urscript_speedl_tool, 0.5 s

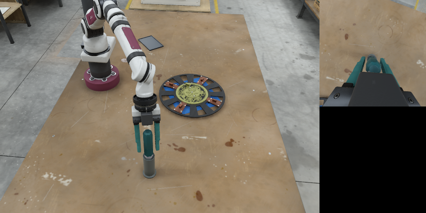R -34 651 498, 4 94 -33, -99 -1 -13, 46. Camera 1563, 0 69 72, 100 0 0

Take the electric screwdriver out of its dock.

speedl(in_tool([0.000, 0.000, 0.013, 0.01, 0.01, 0.00]), a=5)
rq_move(250)
